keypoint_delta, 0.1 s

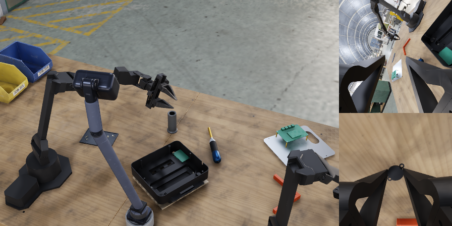R 610 1239 879, -3 100 2, -78 -1 -63, 27. L -3 1030 1339, 77 19 -61, -36 92 -17, 37. Camera 1282, -1 63 78, 100 2 0

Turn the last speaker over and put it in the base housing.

R487485511485498510493498514 L502502499502495500499503498
